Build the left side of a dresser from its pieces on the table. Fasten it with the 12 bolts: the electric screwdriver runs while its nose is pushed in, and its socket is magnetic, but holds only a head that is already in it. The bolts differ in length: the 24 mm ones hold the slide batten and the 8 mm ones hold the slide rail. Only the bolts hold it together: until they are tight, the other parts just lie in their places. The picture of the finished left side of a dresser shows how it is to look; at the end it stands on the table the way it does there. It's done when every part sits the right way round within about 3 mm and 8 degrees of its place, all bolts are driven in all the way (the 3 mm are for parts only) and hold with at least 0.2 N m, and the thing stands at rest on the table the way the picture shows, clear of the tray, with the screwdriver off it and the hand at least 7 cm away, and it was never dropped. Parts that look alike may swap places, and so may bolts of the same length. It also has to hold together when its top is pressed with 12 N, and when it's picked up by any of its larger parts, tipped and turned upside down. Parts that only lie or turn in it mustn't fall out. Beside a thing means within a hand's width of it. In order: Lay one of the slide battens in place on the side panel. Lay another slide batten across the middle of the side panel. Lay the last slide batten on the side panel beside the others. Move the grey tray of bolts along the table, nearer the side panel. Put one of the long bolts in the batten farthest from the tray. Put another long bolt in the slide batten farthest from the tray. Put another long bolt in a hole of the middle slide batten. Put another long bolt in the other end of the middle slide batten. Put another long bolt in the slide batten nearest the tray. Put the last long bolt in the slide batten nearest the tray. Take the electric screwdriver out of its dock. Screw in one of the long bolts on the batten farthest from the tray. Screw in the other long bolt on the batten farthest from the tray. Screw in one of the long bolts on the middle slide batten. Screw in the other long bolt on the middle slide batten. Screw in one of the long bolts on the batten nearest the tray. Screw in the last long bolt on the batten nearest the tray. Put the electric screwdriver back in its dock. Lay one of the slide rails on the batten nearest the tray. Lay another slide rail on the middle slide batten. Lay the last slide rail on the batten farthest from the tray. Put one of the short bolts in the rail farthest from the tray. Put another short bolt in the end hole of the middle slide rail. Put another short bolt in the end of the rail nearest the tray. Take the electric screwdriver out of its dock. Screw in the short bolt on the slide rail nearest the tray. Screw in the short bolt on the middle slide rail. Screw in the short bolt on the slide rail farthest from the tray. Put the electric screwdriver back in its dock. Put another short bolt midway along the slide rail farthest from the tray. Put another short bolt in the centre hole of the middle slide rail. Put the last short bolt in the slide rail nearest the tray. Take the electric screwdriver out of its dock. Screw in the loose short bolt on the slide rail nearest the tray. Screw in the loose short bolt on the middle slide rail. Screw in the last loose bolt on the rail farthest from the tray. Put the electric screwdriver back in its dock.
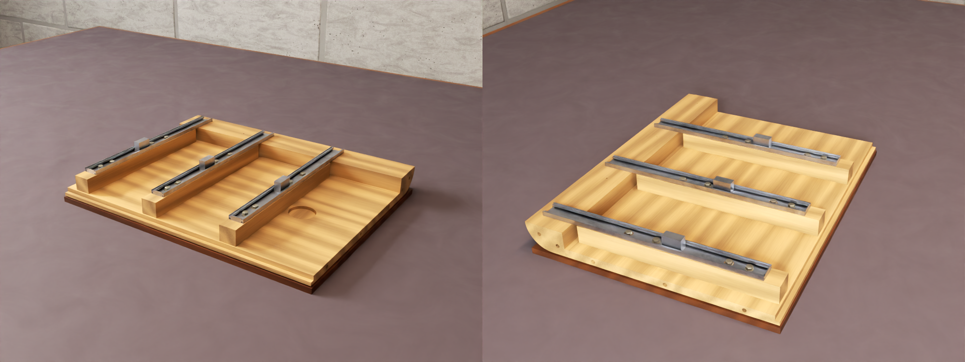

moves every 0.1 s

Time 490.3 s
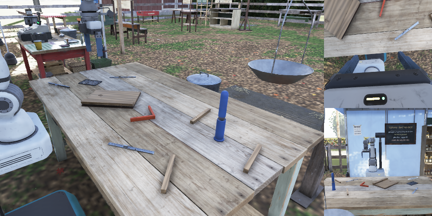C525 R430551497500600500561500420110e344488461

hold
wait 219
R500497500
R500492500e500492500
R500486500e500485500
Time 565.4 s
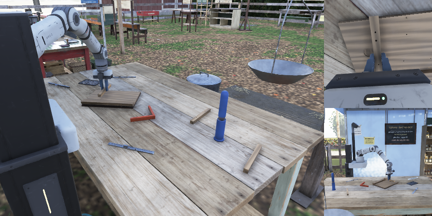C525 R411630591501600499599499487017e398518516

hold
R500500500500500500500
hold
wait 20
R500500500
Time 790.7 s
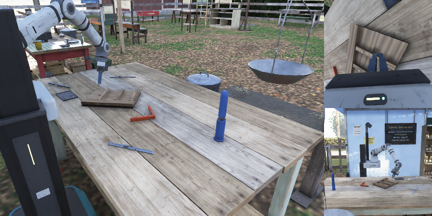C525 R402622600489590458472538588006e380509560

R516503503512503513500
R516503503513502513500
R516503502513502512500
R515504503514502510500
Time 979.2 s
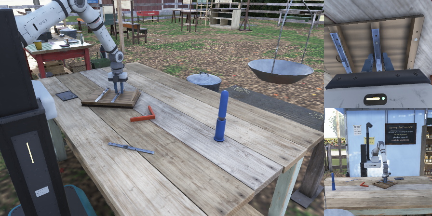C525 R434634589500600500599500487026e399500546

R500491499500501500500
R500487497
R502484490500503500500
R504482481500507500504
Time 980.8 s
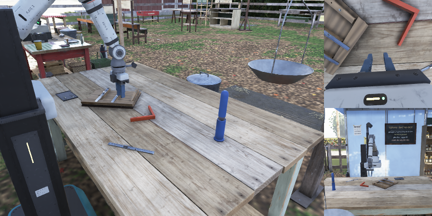C525 R448615531500600500563500422030e408475507

R512501450499519500500
R512501449499518500500
R511502449500519500500
R511504450500519500500
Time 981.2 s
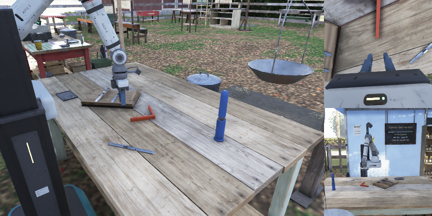C525 R453615506500600500535500406030e412474494

R511507450499518500500
R511508451499519500500
R511509451500519500500
R511511452500519500500
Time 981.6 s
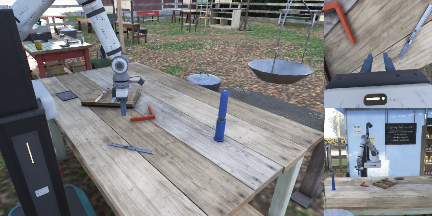C525 R458619485500600501507501400030e417476481

R511513452499518500500
R512513453499518500500
R511514455499517500500
R511513459500515499500
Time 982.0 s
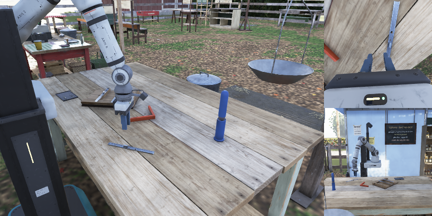C525 R463625464499600500480500402030e422482468

R509510470500512499500
R505506481499508500500
R502502491
R500501497
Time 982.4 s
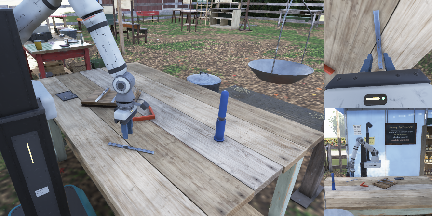C525 R466628455500600500468500405030e424486462

hold
hold
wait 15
R500500500
R500503500
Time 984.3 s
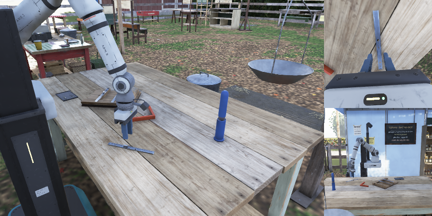C525 R466628455500600500468500405030e424486462

R500507499
R500513499
R500518498
R500521499
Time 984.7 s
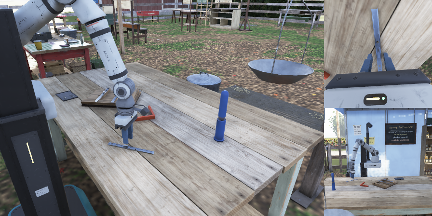C525 R466634454500600500468500405030e427490461

R500520499
R500516500
R500512500
R499508500
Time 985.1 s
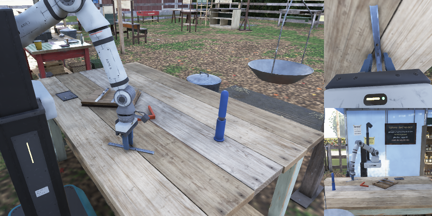C525 R466641454500600500468500405030e430496460

R499505500
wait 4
R500500500
R500500500500500500470
hold
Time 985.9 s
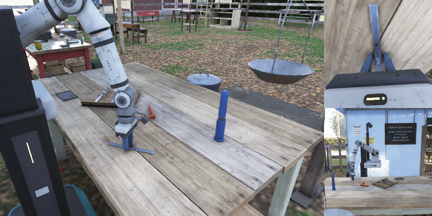C525 R466642454500600500468500405030e431497460

hold
hold
hold
hold
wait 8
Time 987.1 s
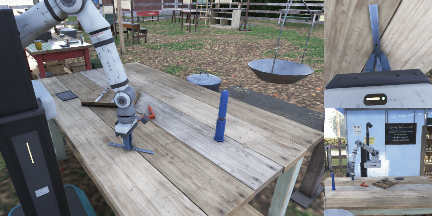C525 R466642454500600500468500405015e431497460

R500498501
R500495501
R500490501500501500500
R499486502
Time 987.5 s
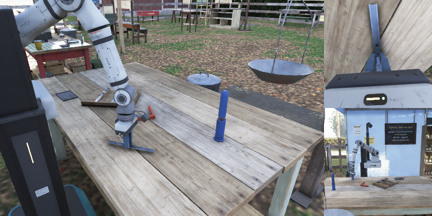C525 R466639454500600500467500406015e430495460

R499483509500503500500
R498481518500505500500
R497481530500509500500
R497482539501512500500
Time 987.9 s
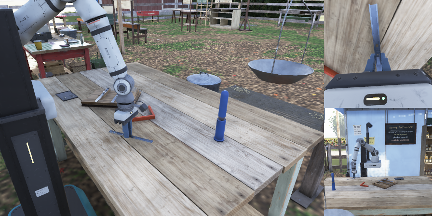C525 R465631464500600500458500409015e427489466

R497482544501514500500
R497483546500515500500
R497484548500515500500
R497484549501515500500
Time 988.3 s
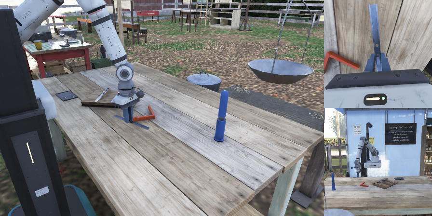C525 R464625481500600499441500419015e423483479

R497487549501515500500
R496489549501515500500
R496491550501515500500
R497491551501516500500
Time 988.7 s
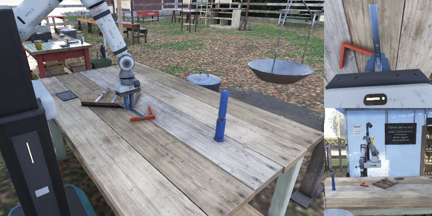C525 R462619506500600500422500437015e418480492

R497493551500516500500
R497496551500516500500
R497499551501516500500
R497500551501516500500
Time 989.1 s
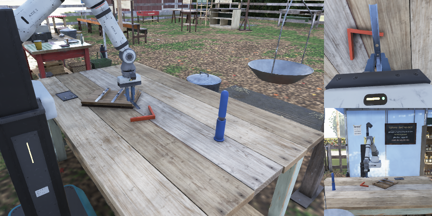C525 R461618528500600500409500458015e415481505

R497503551501516500500
R497505551501515500500
R498506551500515500500
R497507551500516500500
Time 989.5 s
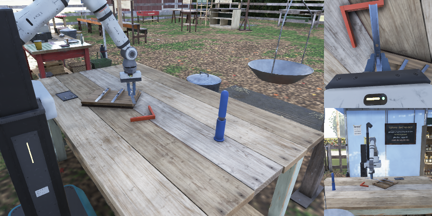C525 R460620547500600500403500477015e413486518

R498510551501516499500
R499511549501515499500
R498512546501514500500
R498511542501513500500
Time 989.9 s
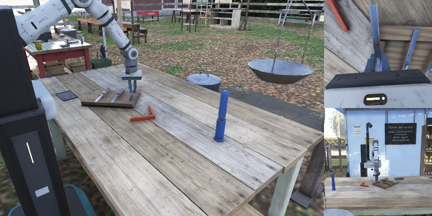C525 R459624568501600500400501500015e411495530

R497512533500511500500
R497512524500508500500
R498509513
R500505505501501499500
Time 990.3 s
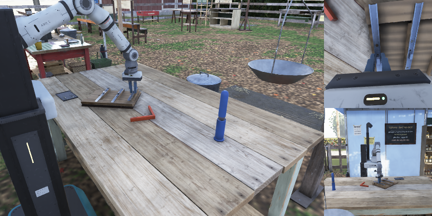C525 R458630580501600500401501512015e410503537

R500503501
hold
hold
hold
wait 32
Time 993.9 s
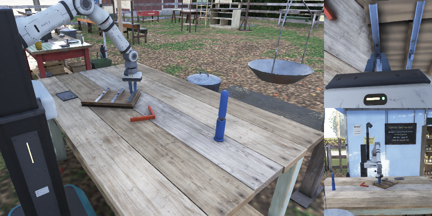C525 R458630580502600500401502512015e411503537

R499502500
R499504500500500501500
R499504500
R500504500
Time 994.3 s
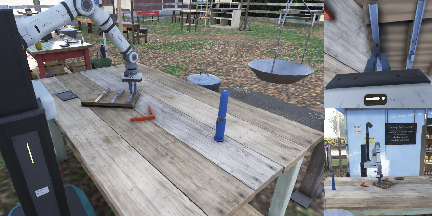C525 R457632580501600500401501512015e411504537

R500504500
R500504500
R500503500
R499503500
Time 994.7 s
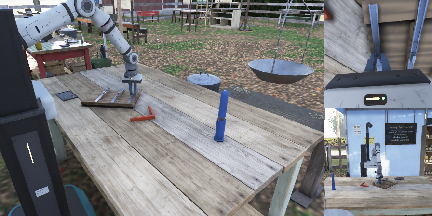C525 R457633580501600500401501512015e411505537

R499502500
R500502500
hold
R500502501
R500502501499500500500
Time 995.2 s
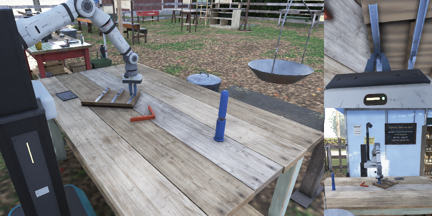C525 R457634580501600500401501512015e411506538

R500502502
hold
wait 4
R501501500
hold
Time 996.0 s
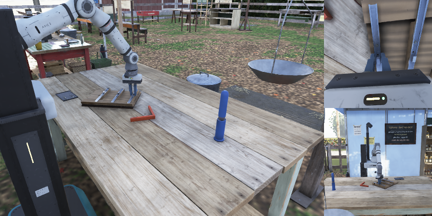C525 R458634580501600499401501512015e411506538

R502501499
hold
R501501500
hold
R500501500
R499501500
R498501500
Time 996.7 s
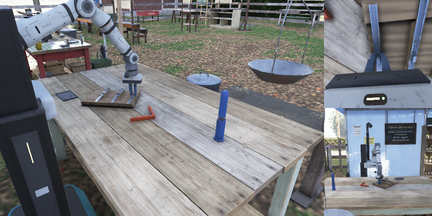C525 R458634580501600499401501512015e411506538

hold
R498501500
hold
hold
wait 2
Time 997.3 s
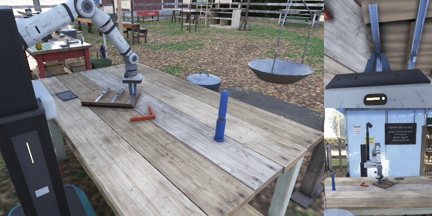C525 R457634580501600499401501512015e411506538

hold
hold
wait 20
R499501500
R500500500
